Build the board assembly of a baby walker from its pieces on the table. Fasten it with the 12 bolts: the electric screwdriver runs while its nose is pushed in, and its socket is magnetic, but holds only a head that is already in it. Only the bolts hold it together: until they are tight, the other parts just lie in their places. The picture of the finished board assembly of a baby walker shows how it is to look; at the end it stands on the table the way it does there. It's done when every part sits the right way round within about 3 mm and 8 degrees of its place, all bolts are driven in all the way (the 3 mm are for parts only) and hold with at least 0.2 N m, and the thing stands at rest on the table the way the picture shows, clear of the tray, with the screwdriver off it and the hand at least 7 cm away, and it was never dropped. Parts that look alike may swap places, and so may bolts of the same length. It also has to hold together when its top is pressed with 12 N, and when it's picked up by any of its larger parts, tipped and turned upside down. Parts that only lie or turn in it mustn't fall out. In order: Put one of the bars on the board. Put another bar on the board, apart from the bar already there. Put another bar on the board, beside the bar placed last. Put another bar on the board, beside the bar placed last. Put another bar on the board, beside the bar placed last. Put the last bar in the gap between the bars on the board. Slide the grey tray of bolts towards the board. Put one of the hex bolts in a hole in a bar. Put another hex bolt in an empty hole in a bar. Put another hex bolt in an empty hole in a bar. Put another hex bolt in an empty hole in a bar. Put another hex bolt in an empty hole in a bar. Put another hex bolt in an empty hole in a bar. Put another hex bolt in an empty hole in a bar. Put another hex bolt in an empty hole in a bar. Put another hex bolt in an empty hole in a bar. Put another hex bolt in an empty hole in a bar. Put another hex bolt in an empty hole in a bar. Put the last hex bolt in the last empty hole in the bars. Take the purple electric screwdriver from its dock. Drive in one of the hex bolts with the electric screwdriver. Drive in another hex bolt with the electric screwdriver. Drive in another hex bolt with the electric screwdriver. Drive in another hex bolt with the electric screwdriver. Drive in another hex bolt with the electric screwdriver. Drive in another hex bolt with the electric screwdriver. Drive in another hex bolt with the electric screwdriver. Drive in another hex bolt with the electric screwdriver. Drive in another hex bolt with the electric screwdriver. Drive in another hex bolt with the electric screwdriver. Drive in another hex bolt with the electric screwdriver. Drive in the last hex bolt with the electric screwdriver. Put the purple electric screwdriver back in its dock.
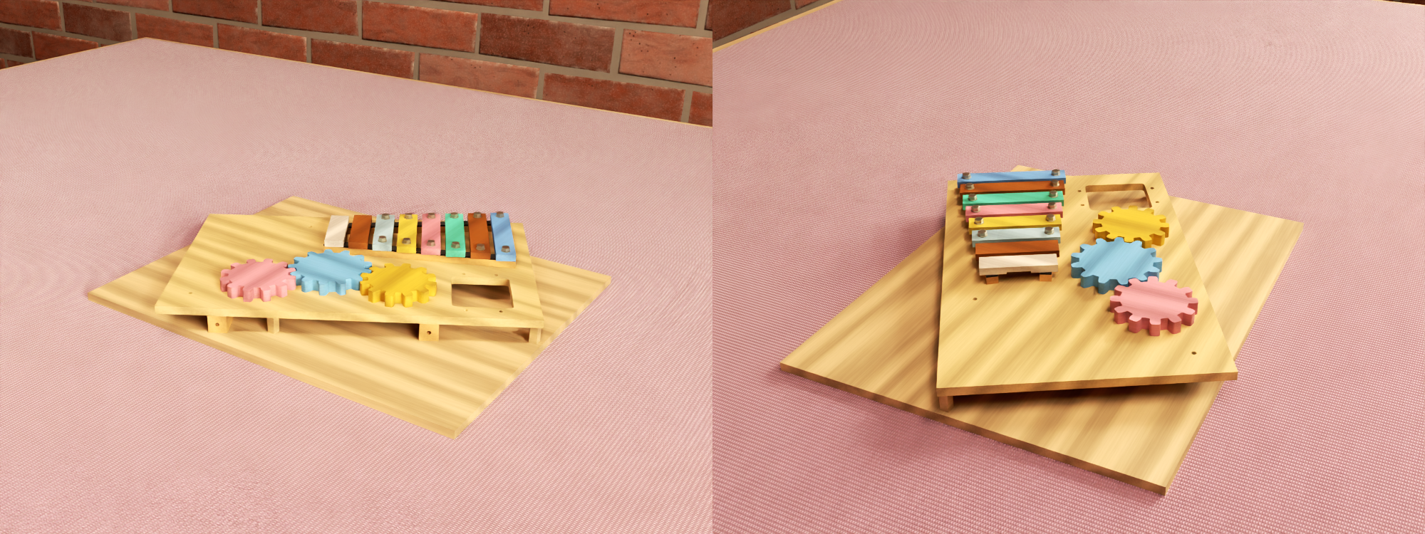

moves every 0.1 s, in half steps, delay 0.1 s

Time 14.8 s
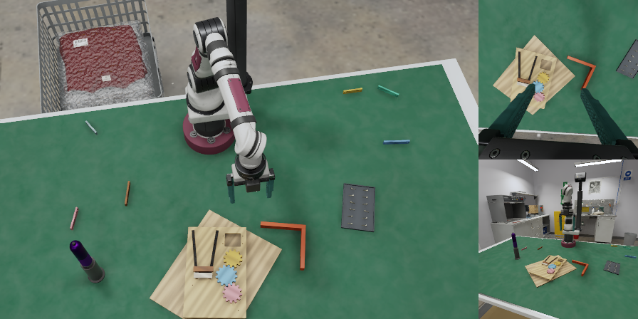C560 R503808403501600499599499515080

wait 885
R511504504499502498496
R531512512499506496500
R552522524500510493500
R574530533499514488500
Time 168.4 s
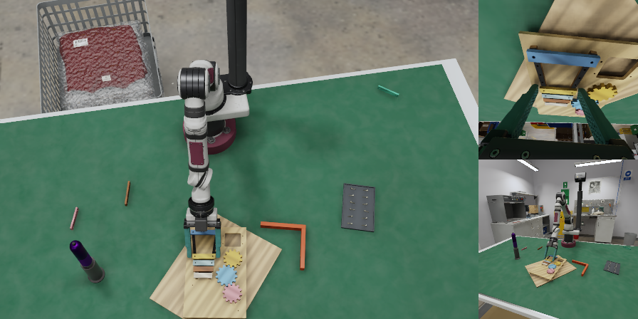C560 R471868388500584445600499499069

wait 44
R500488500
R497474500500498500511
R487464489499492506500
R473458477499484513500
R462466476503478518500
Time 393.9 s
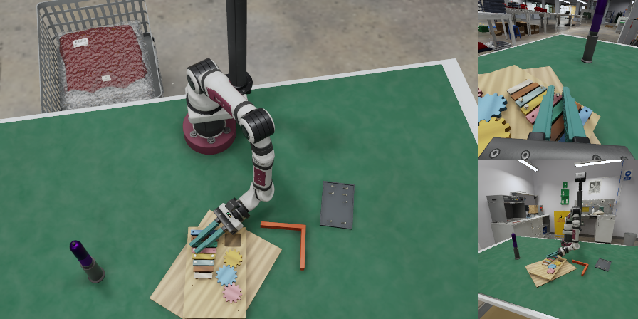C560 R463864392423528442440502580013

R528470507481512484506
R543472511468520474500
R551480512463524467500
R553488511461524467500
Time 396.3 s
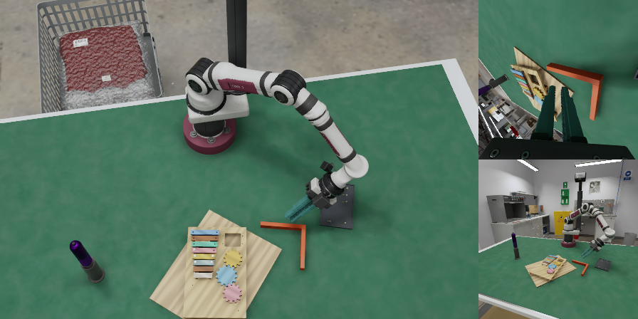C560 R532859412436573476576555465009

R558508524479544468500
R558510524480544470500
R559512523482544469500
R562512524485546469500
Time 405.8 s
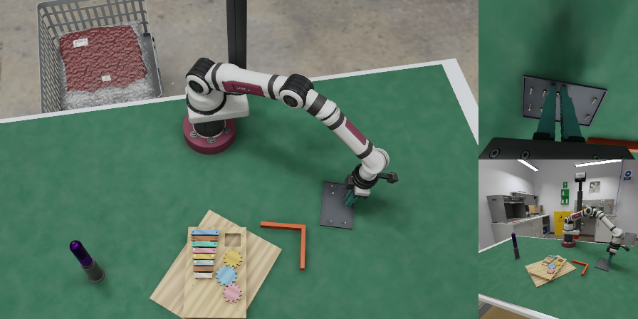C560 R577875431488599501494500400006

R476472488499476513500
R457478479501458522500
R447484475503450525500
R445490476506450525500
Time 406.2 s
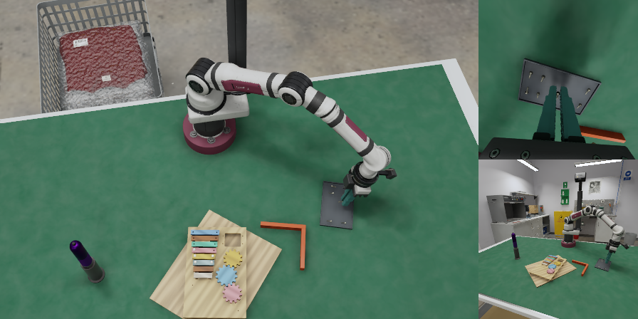C560 R572870429480598498512501401006

R445492476507450527500
R445492476509450528500
R445492476511450529500
R445492479513450528500
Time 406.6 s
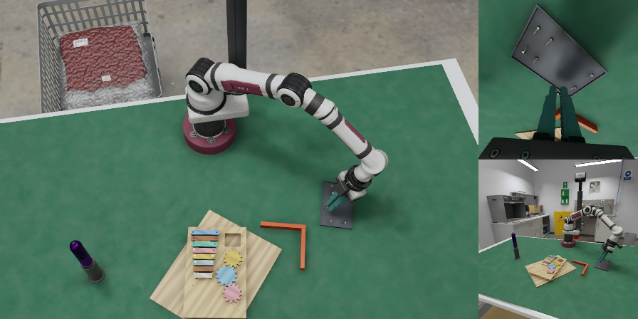C560 R561868424464593492547511412006

R446494478513450528500
R448494476516452528500
R446494478519454529500
R446492478520454530500
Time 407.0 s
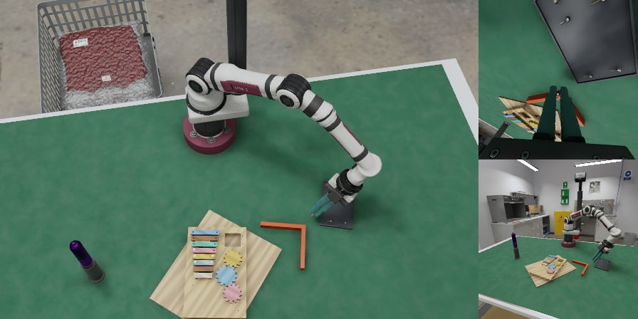C560 R549866419450586486571531437006

R446492478520454530500
R446494478521454529500
R448492476524456529500
R449492478525458531500
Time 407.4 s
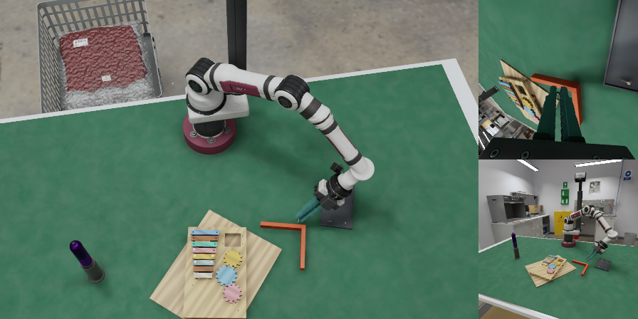C560 R537865414440577479579554470006

R447494479525458531500
R449492481525458531500
R450492480528460531500
R450492480529462533500
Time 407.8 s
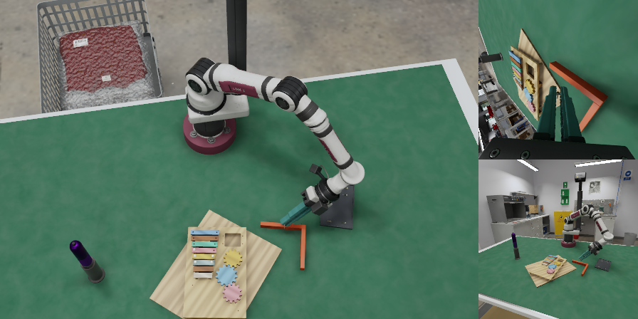C560 R526863410432567472569572506006

R449492481529462533500
R449492481529462533500
R450492480531464532500
R452492478532464533500
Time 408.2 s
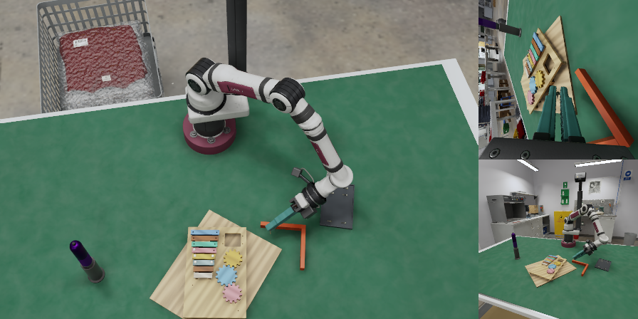C560 R515862405426557465544581540006

R453492480532466533500
R451492481533468535500
R451492481533468535500
R451492484535468534500
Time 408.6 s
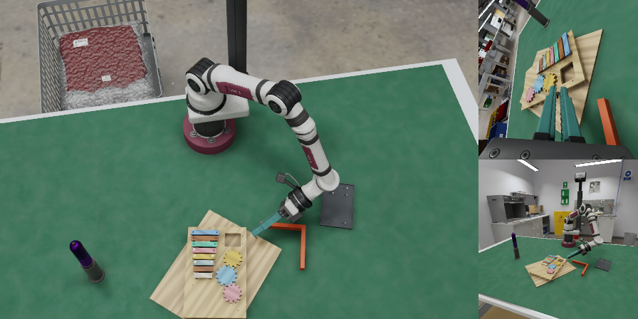C560 R504860401423548459510574567006

R451492484535470534500
R453492483533470535500
R453492483533470535500
R453492483536472536500
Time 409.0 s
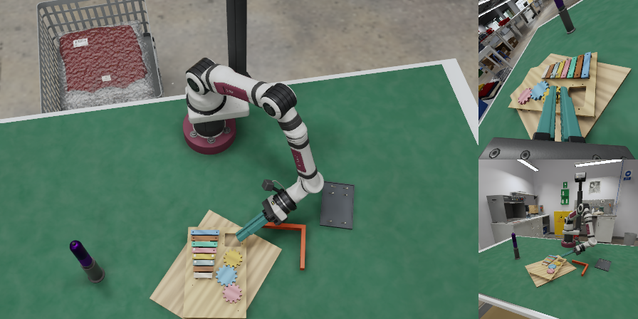C560 R493858397422540452477552582006

R454492484536474536500
R452494486534474537500
R454504484533474535500
R459512485531478532500
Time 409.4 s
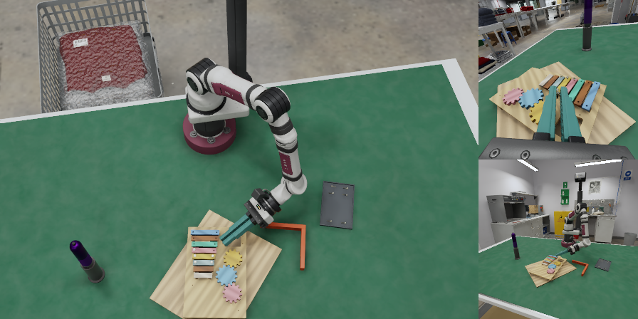C560 R482857393423533446449519584006

R474520492520486520500
R490524497
R498516501
R500506500
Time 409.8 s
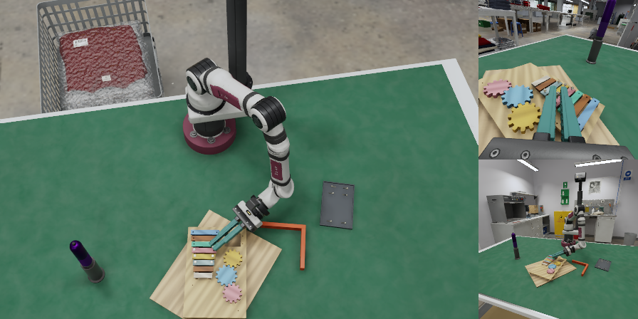C560 R476860391424530442439498579006

hold
hold
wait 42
R500502500
R503506500
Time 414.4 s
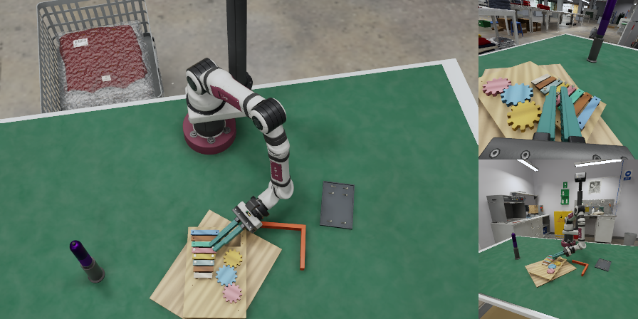C560 R476861391424530442439498579006

R503508500497500500500
hold
hold
hold
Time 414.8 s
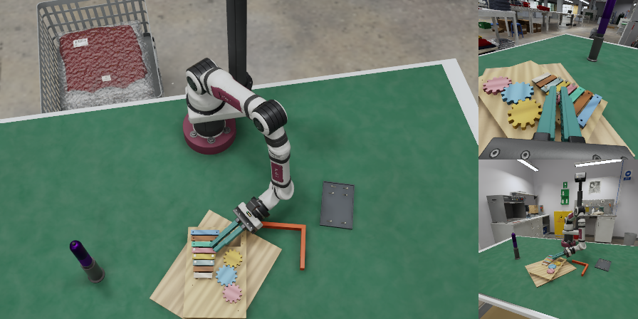C560 R477862391424529442439499579006

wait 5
R500502500
hold
R500504500
R500506500
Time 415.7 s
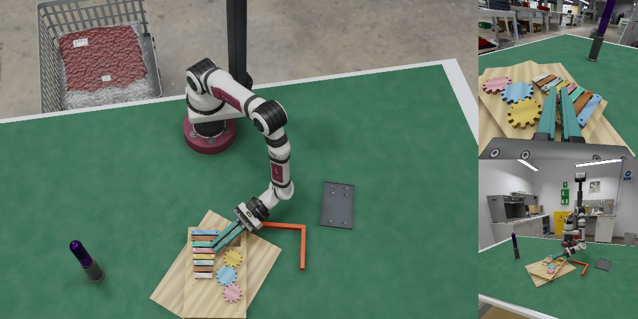C560 R477863391424529442439499579006

hold
R500502500500500497500
R498500501500502497500
hold
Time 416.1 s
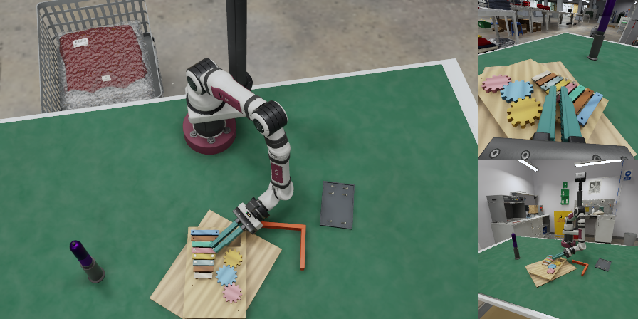C560 R477863391424530442439500579006

R500500500502500499500
R500502500
R500504500
R500506500
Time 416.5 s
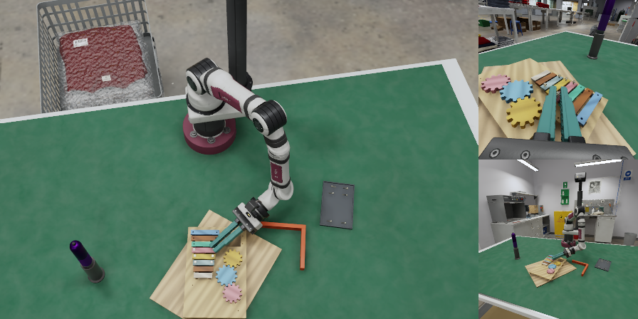C560 R477864391424531443440500580006

R500506500
hold
hold
hold
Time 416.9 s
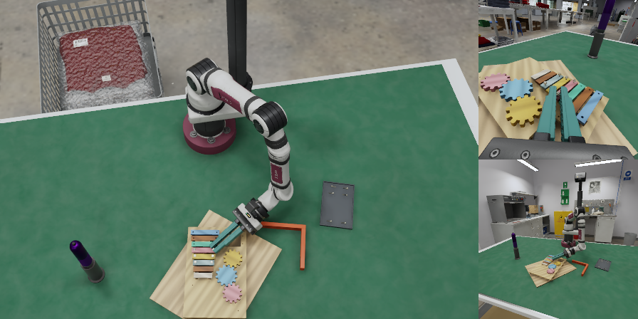C560 R477864391424531443440500580006

hold
hold
R500500500500500500514
R500500500500500500507
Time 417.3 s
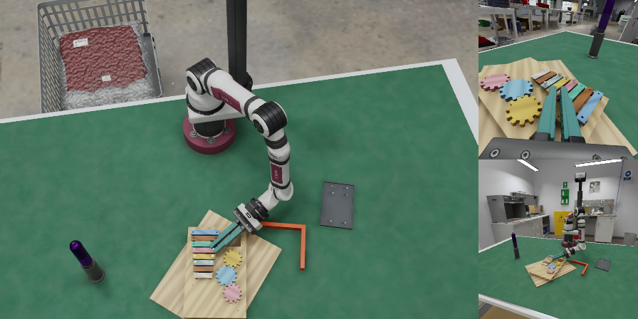C560 R477864391424531443440500580006

hold
hold
hold
hold
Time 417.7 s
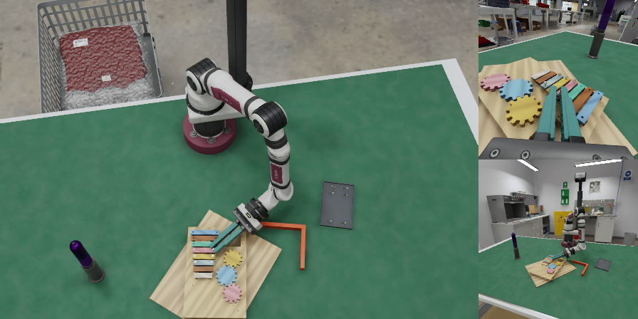C560 R477864391424531443439500580010

hold
hold
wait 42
R500494500
R503480500498502497500
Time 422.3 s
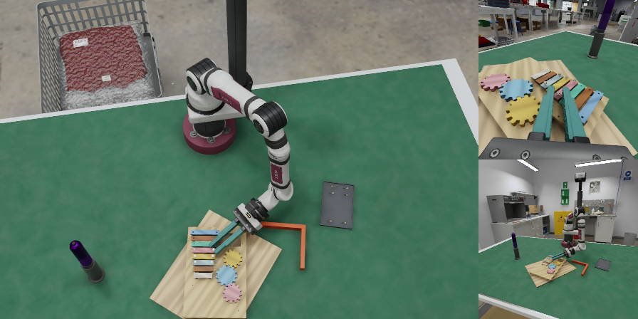C560 R477864391424531443440500580013

R511470504491508492497
R527470513479516478506
R539476519469522468500
R543486521466526463500
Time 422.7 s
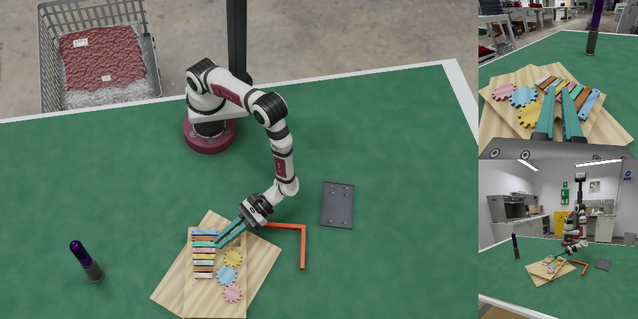C560 R481858393424534445447516583009

R543492521466528463500
R543496521466530463500
R543496521466530463500
R543496521467530465500
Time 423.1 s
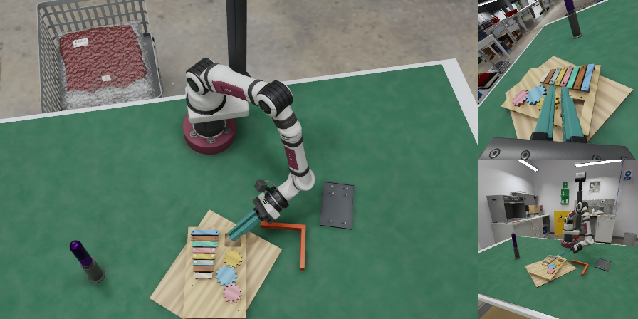C560 R490857398423541451474549583009

R543498521467530465500
R543500521467532465500
R543500521467534465500
R544502522469534465500
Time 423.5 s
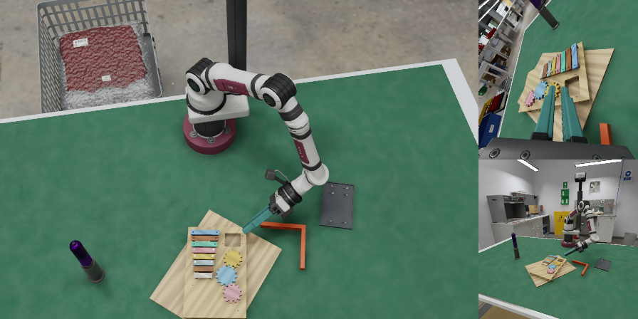C560 R500856403424550457508572569009

R544502522469534465500
R545502521469534465500
R545504521471536467500
R544504522471538467500
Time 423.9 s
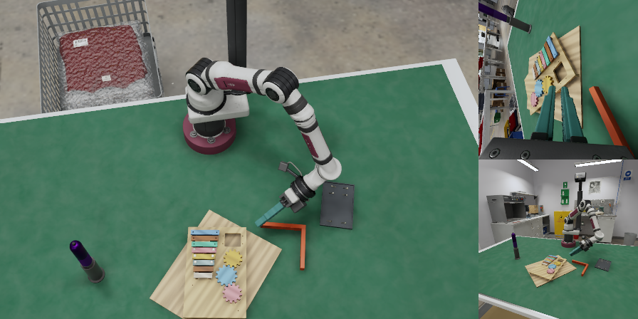C560 R510857407428559464542579545009

R544506522471538467500
R545506524473538467500
R546506526473540467500
R546506526475542469500
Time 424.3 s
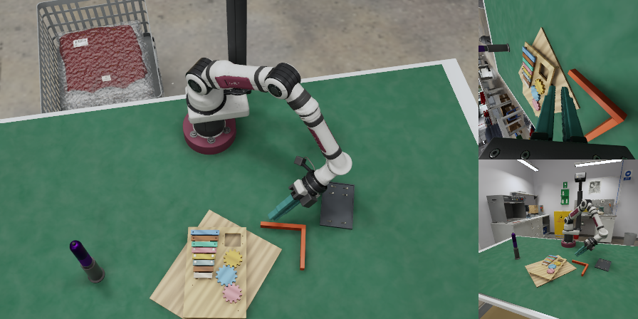C560 R520858413434569470569572512009

R545506524476542468500
R545506524477542469500
R545508524479544471500
R545508524480544470500
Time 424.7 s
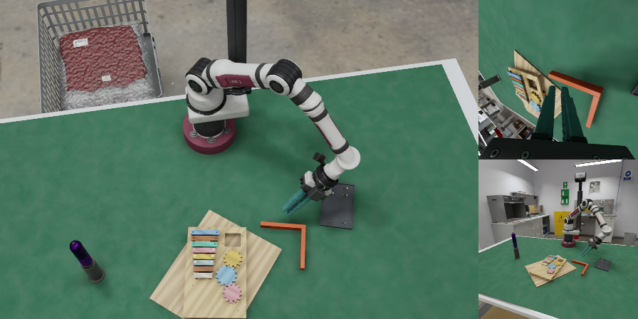C560 R530859418442578476581553475009

R548508524480546470500
R548508524481548471500
R547508527484548472500
R547510527485548473500
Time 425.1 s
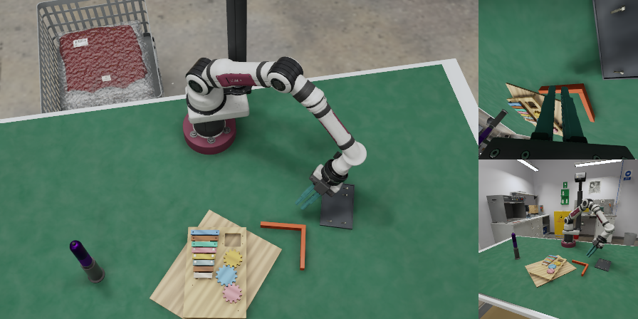C560 R541861423452586483575530441009

R548512524485548473500
R546512526488550474500
R547512527490550473500
R547514527491552474500
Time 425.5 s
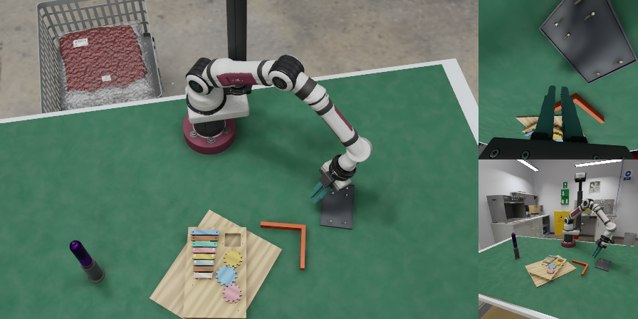C560 R551863429464593490551511415009

R546516528494552475500
R546516528495552476500
R546518526496552478500
R546524526499552478500
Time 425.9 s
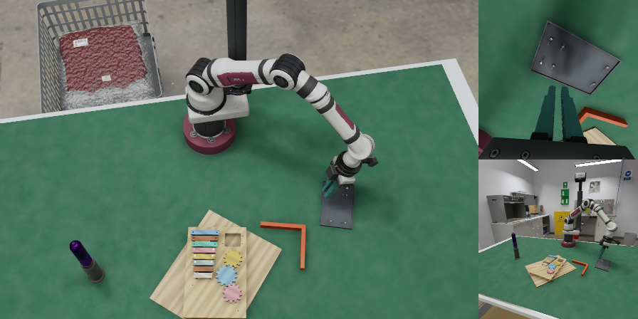C560 R561866435478597496515500401009

R539528523501544482500
R522530513502526489500
R508526504
R501514502499502498500
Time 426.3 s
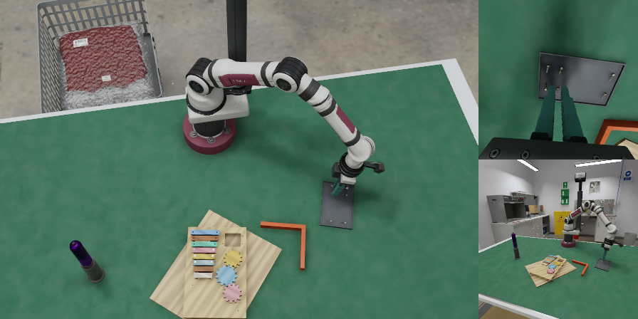C560 R568872439487599501489500401009

hold
hold
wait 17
R502500499
R502502499
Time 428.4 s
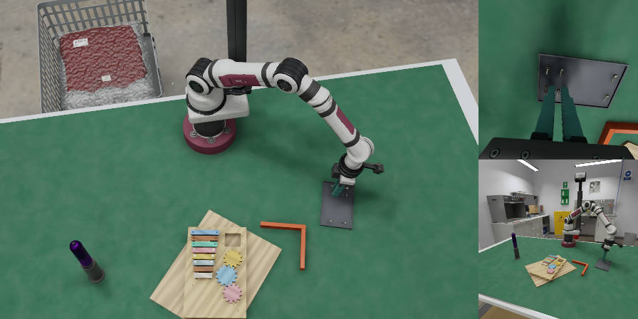C560 R568873439488599501488499401009

R499504498
R500508500
R500508500
R500508500
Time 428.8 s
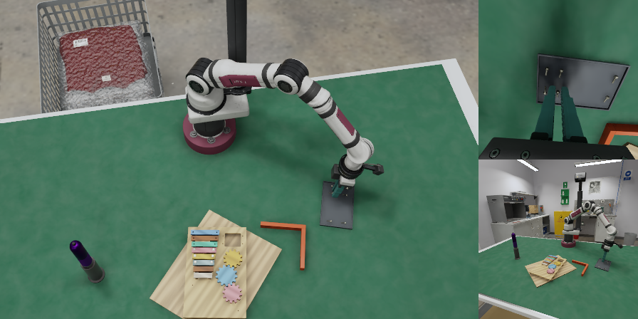C560 R568874439487599501488499401009

R500508500
hold
hold
R500502500
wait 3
R500502500500500500491
hold
hold
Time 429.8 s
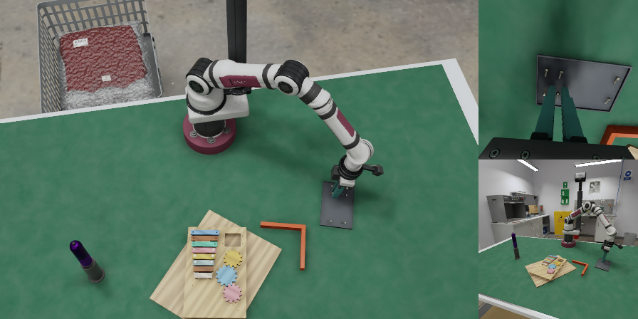C560 R568875439488599501488499401009

hold
hold
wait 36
R499490498500498500500
R495476496500494503500
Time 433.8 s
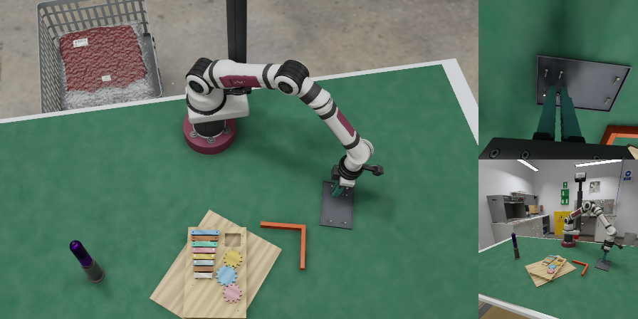C560 R568875439487599501488499401006

R477472489501480512500
R460476480501462519500
R451484474502454523500
R450490472505452526500
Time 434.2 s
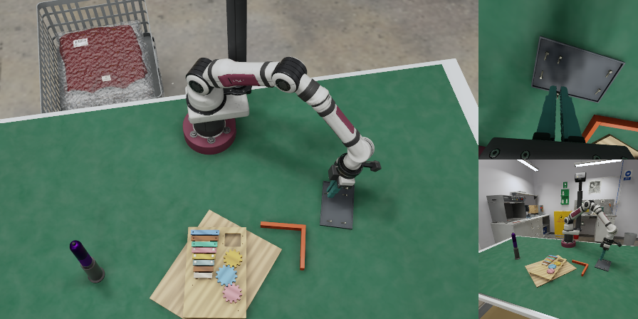C560 R562869436479598498508500400006

R447494472506452525500
R447494472509452526500
R447494475510452527500
R447494475510452527500
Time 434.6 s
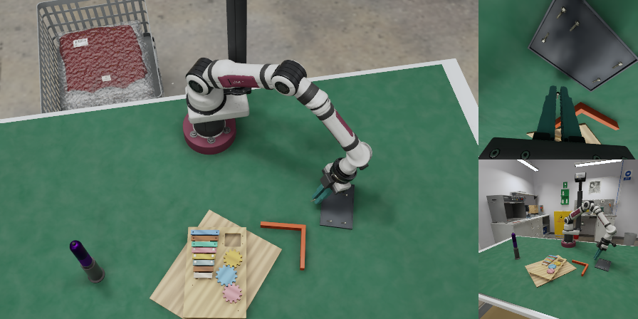C560 R551868430463593493543510410006

R447494475512452526500
R448494474515454527500
R448494476516456528500
R448492476519454529500
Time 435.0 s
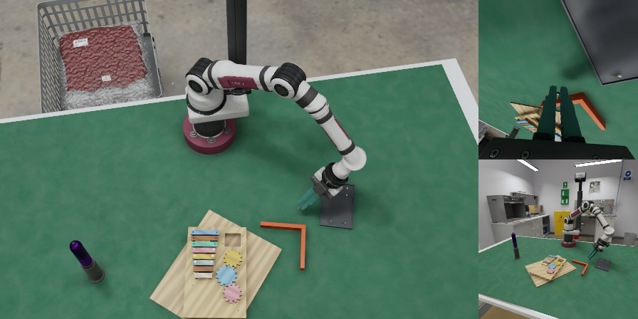C560 R540867425450586486567528432006

R451492477519456529500
R449492478520456530500
R448492476521458529500
R448492476524458529500
